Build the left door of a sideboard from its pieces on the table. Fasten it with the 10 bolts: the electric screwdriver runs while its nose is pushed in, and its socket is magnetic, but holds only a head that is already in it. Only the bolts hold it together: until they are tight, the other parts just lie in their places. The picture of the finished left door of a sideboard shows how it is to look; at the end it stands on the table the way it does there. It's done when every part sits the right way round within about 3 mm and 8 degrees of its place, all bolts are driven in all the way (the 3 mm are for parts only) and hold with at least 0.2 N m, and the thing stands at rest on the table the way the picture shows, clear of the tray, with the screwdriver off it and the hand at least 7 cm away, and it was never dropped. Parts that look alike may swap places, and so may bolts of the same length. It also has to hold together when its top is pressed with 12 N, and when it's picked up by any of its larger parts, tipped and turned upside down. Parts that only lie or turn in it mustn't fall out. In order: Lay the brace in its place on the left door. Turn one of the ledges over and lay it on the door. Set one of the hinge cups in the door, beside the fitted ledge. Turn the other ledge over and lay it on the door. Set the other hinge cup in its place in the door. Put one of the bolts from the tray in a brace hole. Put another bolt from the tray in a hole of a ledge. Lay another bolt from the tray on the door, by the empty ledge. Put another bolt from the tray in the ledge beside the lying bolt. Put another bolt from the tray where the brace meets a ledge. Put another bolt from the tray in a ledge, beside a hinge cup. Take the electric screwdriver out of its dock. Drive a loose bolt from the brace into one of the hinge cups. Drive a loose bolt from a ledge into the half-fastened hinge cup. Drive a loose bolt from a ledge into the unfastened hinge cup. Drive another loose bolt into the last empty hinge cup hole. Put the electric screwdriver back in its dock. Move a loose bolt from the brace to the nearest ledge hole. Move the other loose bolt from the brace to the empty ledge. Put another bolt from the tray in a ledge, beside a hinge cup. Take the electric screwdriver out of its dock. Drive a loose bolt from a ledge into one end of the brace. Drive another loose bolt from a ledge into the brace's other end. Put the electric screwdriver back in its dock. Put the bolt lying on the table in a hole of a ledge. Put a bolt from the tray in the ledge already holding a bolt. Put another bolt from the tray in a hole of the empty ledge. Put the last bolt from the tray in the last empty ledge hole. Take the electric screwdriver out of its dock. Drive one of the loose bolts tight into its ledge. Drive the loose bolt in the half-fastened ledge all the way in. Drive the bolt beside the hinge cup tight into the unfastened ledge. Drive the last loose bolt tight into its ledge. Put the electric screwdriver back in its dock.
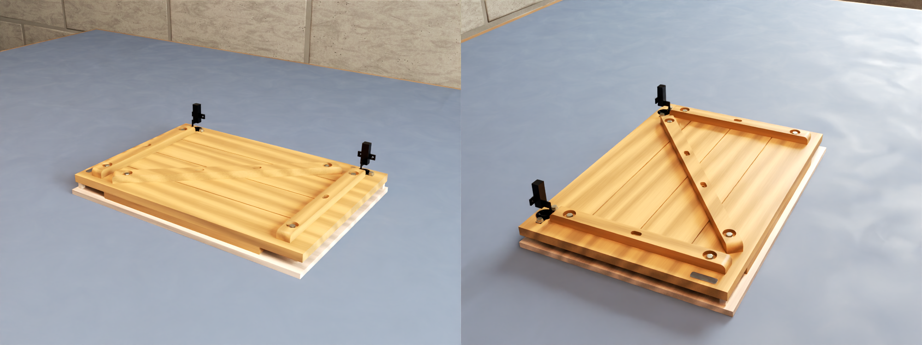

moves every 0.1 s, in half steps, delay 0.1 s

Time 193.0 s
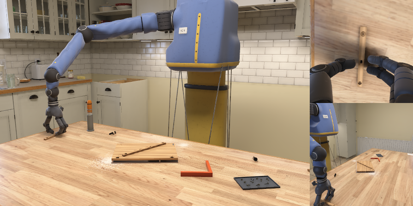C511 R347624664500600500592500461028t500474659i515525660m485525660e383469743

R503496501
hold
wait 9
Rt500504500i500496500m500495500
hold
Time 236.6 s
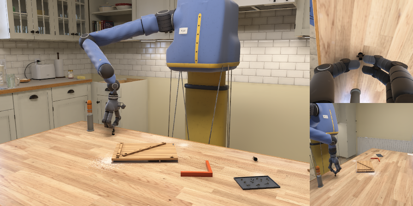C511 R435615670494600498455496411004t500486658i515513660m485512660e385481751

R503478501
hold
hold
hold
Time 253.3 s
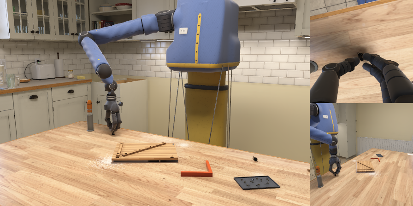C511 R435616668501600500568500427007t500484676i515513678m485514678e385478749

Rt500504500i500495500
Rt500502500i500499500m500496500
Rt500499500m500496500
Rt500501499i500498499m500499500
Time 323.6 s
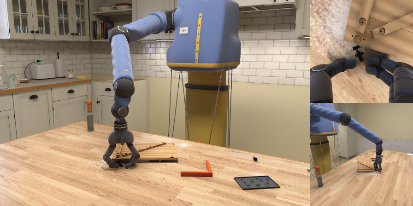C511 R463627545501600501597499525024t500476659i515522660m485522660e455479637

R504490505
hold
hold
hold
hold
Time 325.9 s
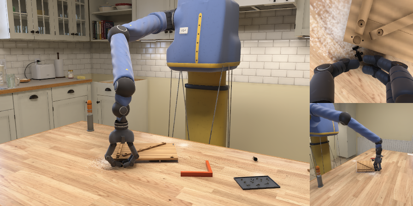C511 R463626546500600500597500525005t500485659i515512660m485512660e454478638

Rt500501500i500496500m500496500
Rt500501498i500498498m500500499
Rt500503497i500497497m500500498
hold
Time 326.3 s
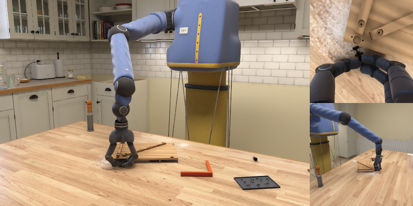C511 R463626546500600500597500525000t500486659i515510661m485507660e454478638

Rt500504498i500496498m500498499
hold
hold
hold
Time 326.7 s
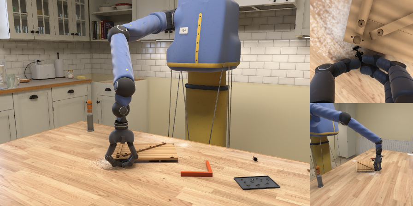C511 R463626546500600500597500525000t500487658i515511661m485507658e454478638

R501492502t500502499i500496498m500501501
R500484504
R498476510
R496470511t500501500m500501501
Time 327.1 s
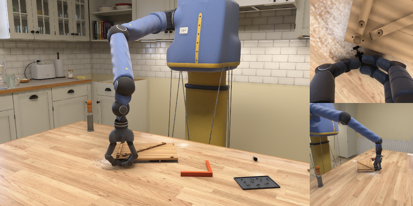C511 R463624546500600500597500525000t500487658i515511661m485507659e453477638

R495468512
R495470512i500497498
R492474515m500501500
R490476516
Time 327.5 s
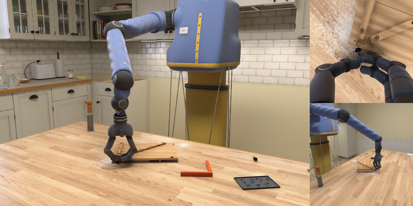C511 R462618548500600500597501525000t500486659i515510660m485507659e447472640

R493480512t500501499i500498499
R496488506
hold
hold
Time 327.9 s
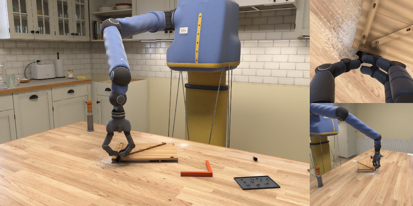C511 R460615551500600500597500525000t500486659i515510660m485508659e443469642

hold
hold
hold
hold
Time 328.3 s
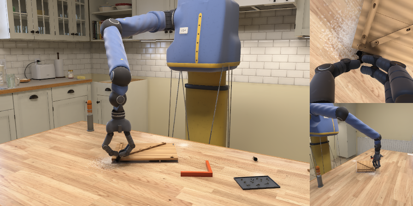C511 R460615551500600500597500525000t500486659i515510660m485508659e444469642

hold
hold
hold
hold
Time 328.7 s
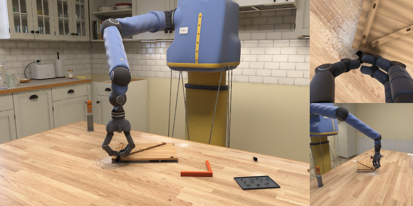C511 R460615551500600500597500525000t500486659i515510660m485508659e444469642

hold
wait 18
R503498496498500496500
R502498490498500492500
R502498486497500488500
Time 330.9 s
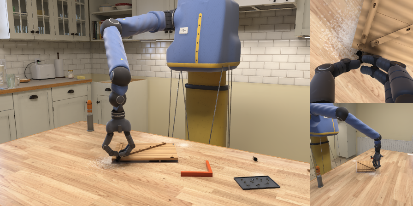C511 R460615550501600500597499525000t500486659i515510660m485508659e443469642

R505500482495500485500
R502500481497500484500
R502500481497500484500
R503500488497500488500
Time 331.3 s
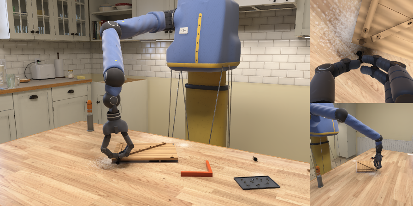C511 R460616546511599498596489525000t500486659i515510660m485508659e443473643

R502500495
R501498497
R500500500
hold
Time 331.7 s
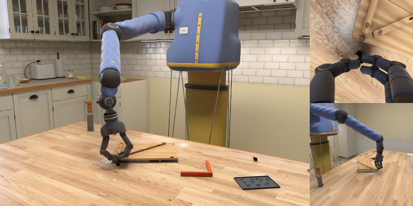C511 R460616544517599496595485526000t500486659i515510660m485508659e443475644

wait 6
Ri500499499
Rt500501500i500499500
Rt500499500i500501500m500501500
Rt500498500i500502500m500502500
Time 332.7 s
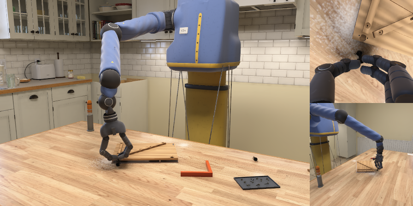C511 R460616544517599496596485526000t500486659i515510660m485508659e443475644

hold
Rt500499500i500502500m500503500
Rt500501500
Rm500502501
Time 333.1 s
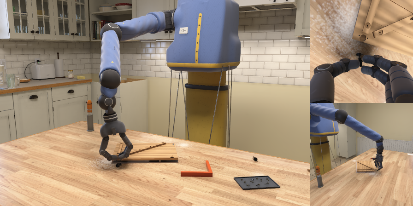C511 R460616544517599496596485525004t500485659i515512660m485510659e443475644

R503492501m500502501
R504482503
R504472503t500494500i500506500m500507500
R504468503m500506500
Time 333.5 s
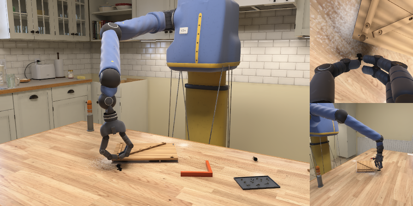C511 R460615544517599496596485526004t500486659i515513661m485512660e442474644

R504474503
R503486501
hold
hold
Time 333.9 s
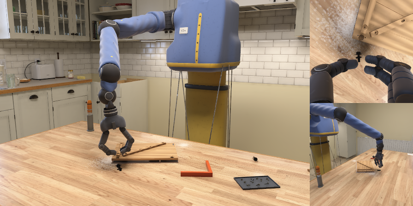C511 R460610544517599496596485525016t500480659i515518661m485518660e440471645

hold
hold
hold
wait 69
B500506500
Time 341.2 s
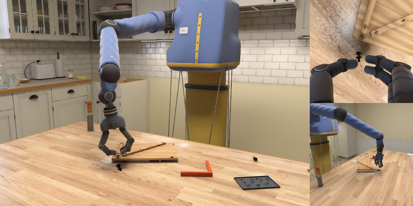C511 R460610544517599496596485525016t500480659i515519661m485518660e440471645

B499517500
B498529500
B498541500
B498550500
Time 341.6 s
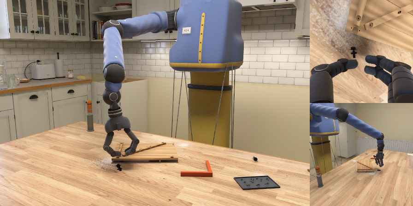C511 R468610540517598496595485526016t500480659i515519661m485518660e447471641

B497557500
B497561500
B497561500
B497559500
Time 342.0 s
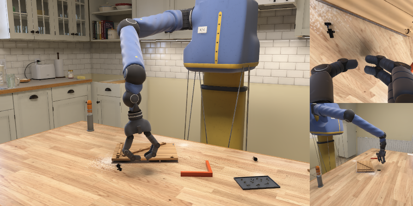C511 R491610527516599496596485525016t500480659i515519661m485518660e468471629

B497555500
B498546500
B498536501
B499524501
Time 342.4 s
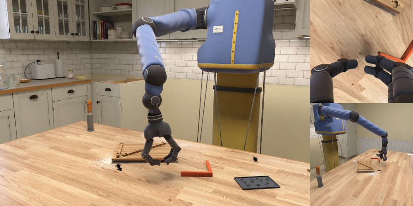C511 R508610517516599496596485525016t500480659i515519661m485518660e488471618

B500512500
hold
hold
hold
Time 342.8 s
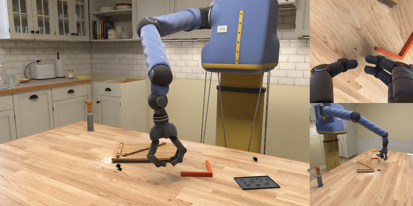C511 R514610513517599496596485525016t500480659i515519661m485518660e494471614

hold
hold
hold
hold
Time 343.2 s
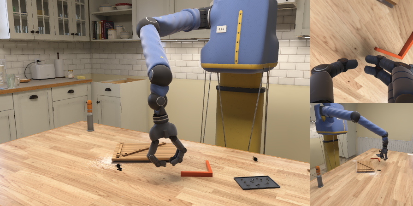C511 R514610513517599496595485526016t500480659i515519661m485518660e494471614

hold
hold
hold
hold
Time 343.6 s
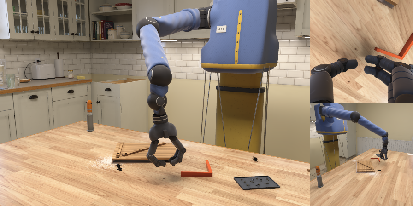C511 R513610514517599496596485525016t500480659i515519661m485518660e494471614

hold
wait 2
Rt500499500i500501500m500501500
R501486502t500496500i500504500m500504500
R499470503
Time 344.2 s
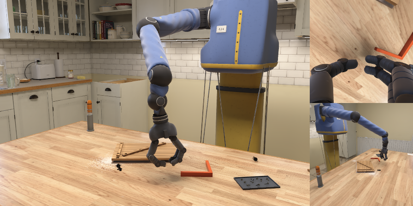C511 R514610514517599496595485525017t500479659i515519661m485519660e494471614

R486470507
R469482515501502502500
R451494526503508505500
R432500533504512507500
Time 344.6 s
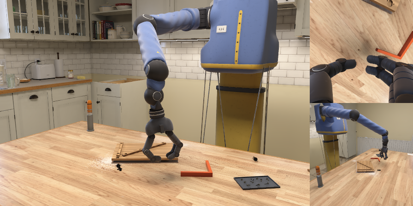C511 R508605516515599496596486524024t500476659i515522661m485522660e490467616

R421508534504512509500
R416514532504512509500
R416514532504512507500e490510512
R417510536504510507500
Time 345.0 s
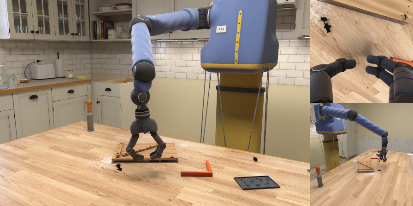C511 R490608523509600498599491514024t500476659i515523661m485522660e484467621

R418510538503510510500
R424514540503512510500
R434514534503512510500
R451514524502510508500
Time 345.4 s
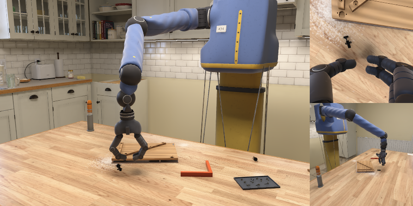C511 R471611531503600499600497506024t500476659i515523661m485522660e479468626

R466512517
R473510513502502504500
R483512511
R493516508
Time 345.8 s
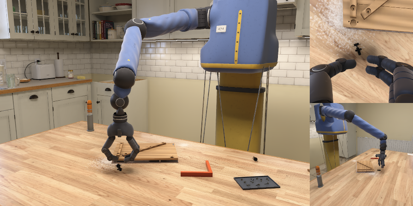C511 R464615534500600501600500502024t500476659i515523661m485522660e478471628

R498512505
R502504504
hold
hold
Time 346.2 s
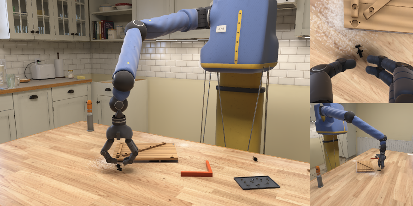C511 R463618535500600501600500502024t500476659i515523661m485522660e478473628

hold
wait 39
R502504499
R503516496498502501500
R503522496
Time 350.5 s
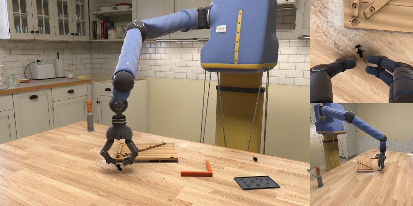C511 R462619535500600500600500502024t500476659i515523661m485522660e478473628

R501520497
R504518498
R504516500
R503510501500500500500
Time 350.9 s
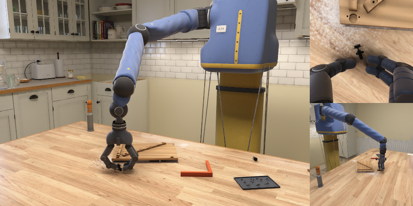C511 R462624534500600500600500501024t500476659i515523661m485522660e481478626

hold
hold
hold
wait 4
R504500503
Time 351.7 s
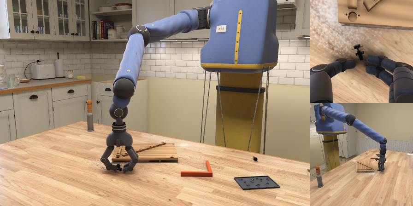C511 R462625534500600500600500501024t500476659i515523661m485522660e482479626

hold
R503502501
hold
R503502501
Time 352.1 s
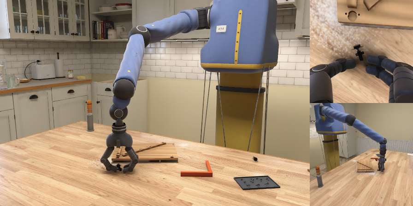C511 R462626534500600500600500501024t500476659i515523661m485522660e483480626

R503502501
R504502503
R503496501
hold
hold
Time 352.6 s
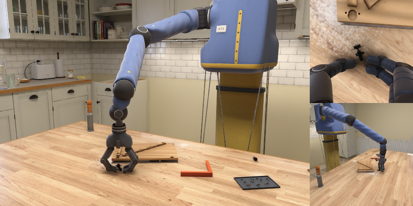C511 R462626534500600500600500501024t500476659i515522660m485522660e483480625

R504496503
hold
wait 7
R504494503
R504490505
